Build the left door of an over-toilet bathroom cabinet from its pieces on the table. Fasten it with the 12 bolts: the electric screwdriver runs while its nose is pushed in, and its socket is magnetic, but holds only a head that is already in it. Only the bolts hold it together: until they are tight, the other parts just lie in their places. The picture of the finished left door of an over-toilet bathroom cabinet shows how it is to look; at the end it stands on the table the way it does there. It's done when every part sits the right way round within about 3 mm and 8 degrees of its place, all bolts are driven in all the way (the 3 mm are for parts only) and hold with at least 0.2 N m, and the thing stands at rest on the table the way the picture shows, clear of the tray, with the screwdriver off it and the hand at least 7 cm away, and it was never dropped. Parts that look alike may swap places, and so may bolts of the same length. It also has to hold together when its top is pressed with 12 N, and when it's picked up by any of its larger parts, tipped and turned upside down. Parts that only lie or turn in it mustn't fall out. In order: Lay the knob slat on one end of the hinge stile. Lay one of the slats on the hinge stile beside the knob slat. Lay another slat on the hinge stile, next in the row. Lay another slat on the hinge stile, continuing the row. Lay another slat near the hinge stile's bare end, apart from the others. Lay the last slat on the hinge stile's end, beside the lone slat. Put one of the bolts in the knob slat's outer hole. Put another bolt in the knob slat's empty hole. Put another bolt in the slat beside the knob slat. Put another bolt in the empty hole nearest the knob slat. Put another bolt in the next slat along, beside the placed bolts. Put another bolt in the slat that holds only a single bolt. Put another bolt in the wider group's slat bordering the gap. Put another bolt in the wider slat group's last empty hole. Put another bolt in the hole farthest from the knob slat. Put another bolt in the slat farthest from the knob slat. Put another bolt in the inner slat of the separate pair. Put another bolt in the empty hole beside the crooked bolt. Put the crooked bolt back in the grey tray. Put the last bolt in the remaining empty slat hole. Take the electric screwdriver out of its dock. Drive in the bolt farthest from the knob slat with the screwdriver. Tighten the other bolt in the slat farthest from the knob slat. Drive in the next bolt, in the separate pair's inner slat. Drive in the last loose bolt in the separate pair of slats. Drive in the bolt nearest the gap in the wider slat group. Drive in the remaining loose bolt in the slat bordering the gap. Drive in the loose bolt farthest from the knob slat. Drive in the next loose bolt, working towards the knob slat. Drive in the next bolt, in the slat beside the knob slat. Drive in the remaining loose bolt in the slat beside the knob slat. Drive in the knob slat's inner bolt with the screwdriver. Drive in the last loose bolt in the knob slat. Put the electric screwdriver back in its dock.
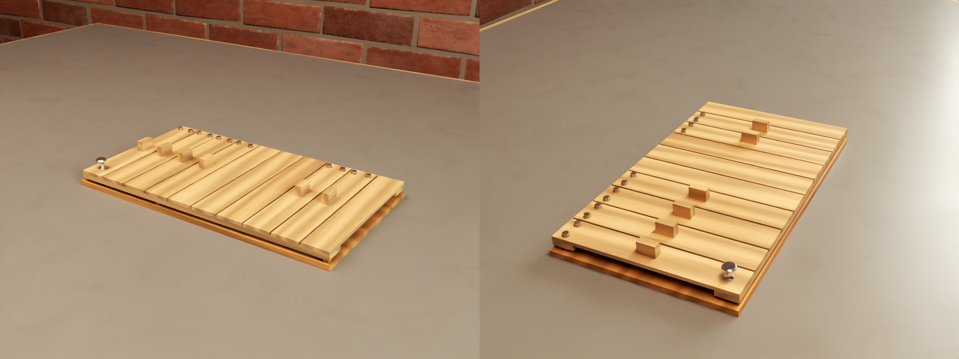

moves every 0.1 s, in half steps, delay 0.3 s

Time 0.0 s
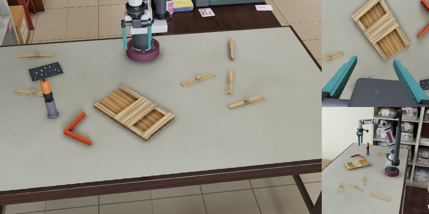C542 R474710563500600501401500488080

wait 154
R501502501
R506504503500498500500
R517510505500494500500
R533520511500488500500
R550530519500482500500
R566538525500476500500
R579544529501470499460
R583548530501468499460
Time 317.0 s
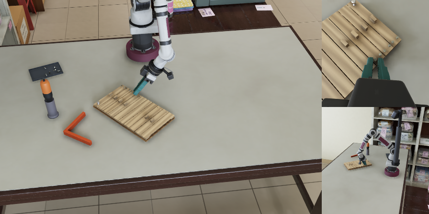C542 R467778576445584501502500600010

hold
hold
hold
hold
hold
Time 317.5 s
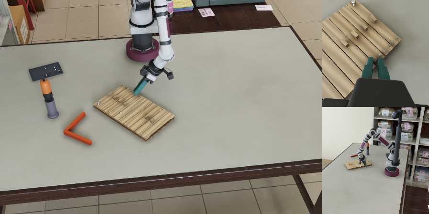C542 R467778576445584501502500600010

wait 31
R501498499
R503494500
R507480498
R508464497501502496500
R486456492504510490500
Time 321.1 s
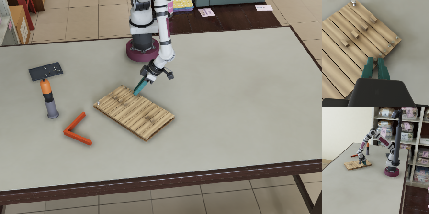C542 R467777576445584501502500600010

R451456485506518481503
R424466485508520477500
R410476488506520476500
R405486494503520476500
R402492500503520476500
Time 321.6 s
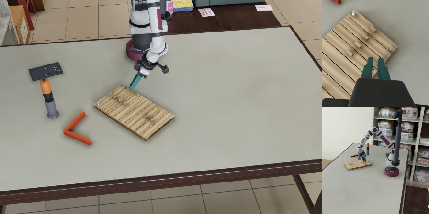C542 R462768573455589508511496599013

R403496506500520476500
R403498511498520479500
R402500516496518480500
R402502521496518480500
R404504528495518479500
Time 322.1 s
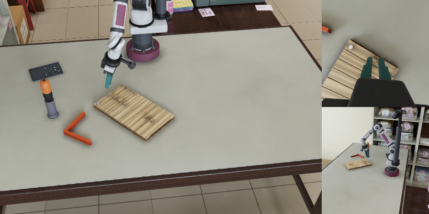C542 R436765573480597516527490596013

R405506532494518480500
R408506535492516482500
R411508538491516483500
R413510545491516483500
R414512549489516485500
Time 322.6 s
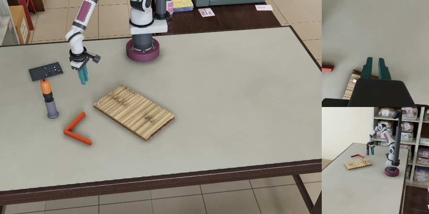C542 R411765580503599513541487590013

R417512552489516485500
R419512556487516485500
R422512559487516485500
R423512563487516488500
R426512565485516489500
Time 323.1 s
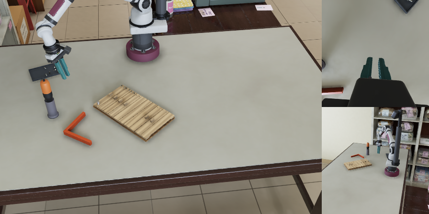C542 R388767592520598501552489585013

R429514568485516489500
R432516571485516489500
R435516574484516491500
R439518575486516492500
R444520576486516492500
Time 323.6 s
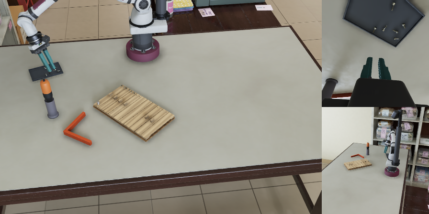C542 R369770609531593483563493578013

R453520569486514495500
R463520555489510498500
R476518535493506499500
R488514519
R495508509500502500500
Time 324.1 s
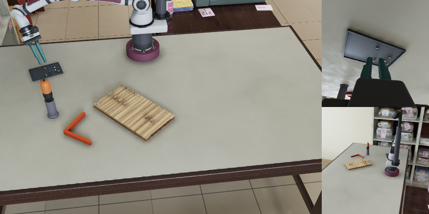C542 R354774628534587465572499569013

hold
hold
R499500499500500500500
hold
hold
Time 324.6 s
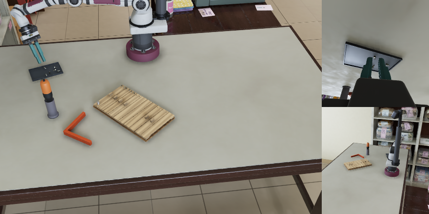C542 R352777632534586462574500567013

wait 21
R501500499
R504504496
R507510493500502500500
R511518488500504500500
R512522487500504500500
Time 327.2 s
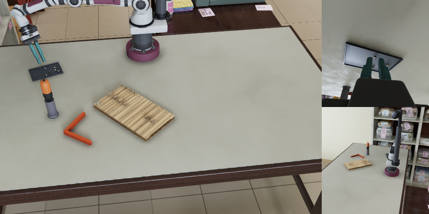C542 R352777632534586462574500567013

R509516490500504500500
R505510494
R503508497
R501506499
R501504499
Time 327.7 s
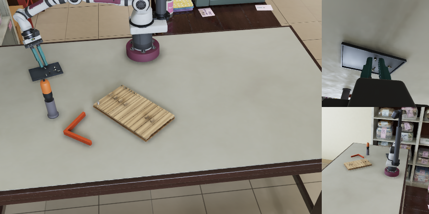C542 R354781629533586461576500565013

R500504500
R500504500500500500487
hold
hold
hold
hold
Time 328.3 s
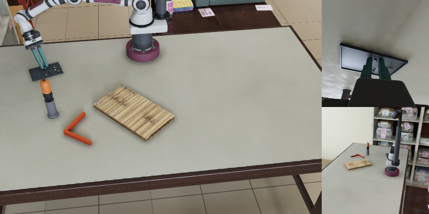C542 R355782629533586461576500565013

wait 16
R501502501
R501498501
R503488497503500500500
R508472486504500498500
R517460470510496498500
R532460448517494496500
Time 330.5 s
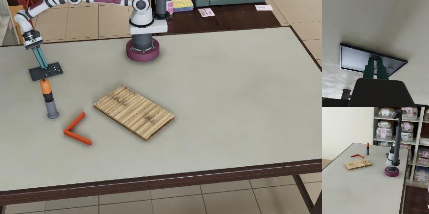C542 R355782629533586461576500565006

R544462432522492496500
R553468424525492496500
R559474424527492497500
R563478425527492500500
R565480426528492502500
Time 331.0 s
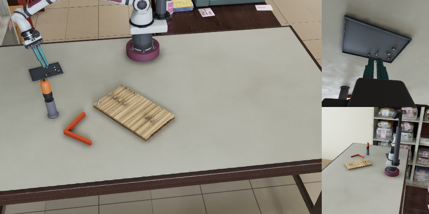C542 R361773618535590473574491567006

R569484431527494503500
R571488435527494506500
R575488439527492509500
R577490443526492510500
R578490447525492512500
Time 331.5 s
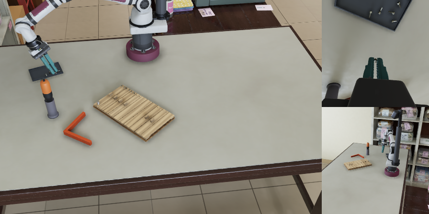C542 R378767599535594500569474567006

R583492451523492513500
R586492454523492516500
R587494458523492519500
R589496462522492520500
R591498466521492522500
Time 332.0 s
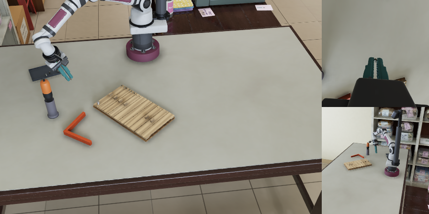C542 R398764584523594525568466565006

R591500469517492523500
R591500475515492525500
R593500482515492528500
R594502489514490529500
R596506493511490529500
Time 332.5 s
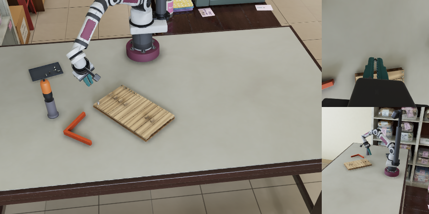C542 R422763574500590544570468564006

R596508496510490531500
R596510502506488532500
R594516507503488532500
R588524510503488532500
R576532512501490528500
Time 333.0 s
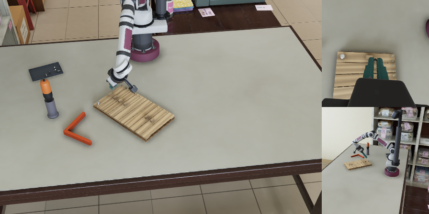C542 R447764571471580553571481568006

R551540509498492520500
R527538506499496510500
R511526502
R503514500499500499500
R500506500
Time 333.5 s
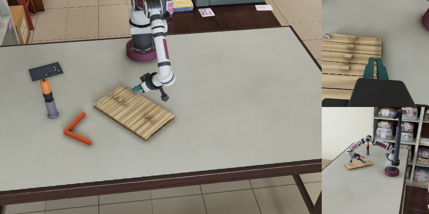C542 R468771573445567549566499575006

hold
hold
hold
hold
hold
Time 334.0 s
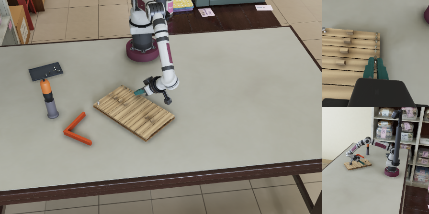C542 R470775573444567549566500575006

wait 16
R500502500497500503500
R500504500493500507500
R500506500489500509500
R500506497489500509500
R500504497
R500504500
R499504501499500501500
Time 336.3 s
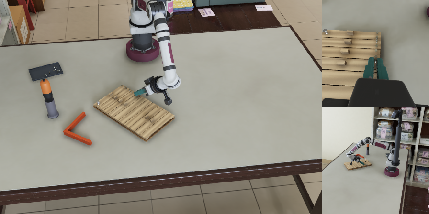C542 R470776573440566545566508575006

hold
R499502501
hold
R500502500
hold
hold
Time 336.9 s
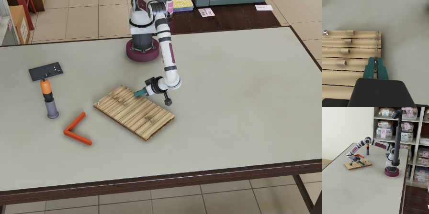C542 R469777573439566544565511575006

hold
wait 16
R500500500500500500514
R500500500500500500504
hold
hold
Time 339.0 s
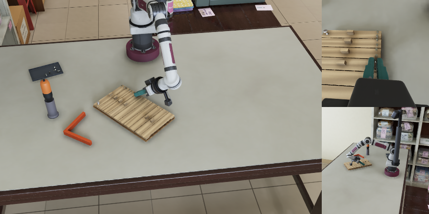C542 R469777573439566544565511575006

hold
hold
hold
hold
hold
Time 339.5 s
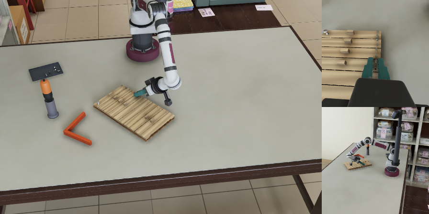C542 R469777573439566544565511575010

hold
hold
hold
hold
hold
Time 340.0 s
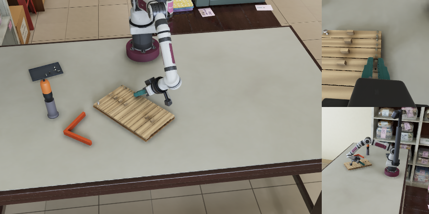C542 R469777573439566544565511575010

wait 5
R501498499
R506494497
R508480494503498497500
R508460488505496494500
R488448495516490485500
R454446509533478470500
R423452525542468457503
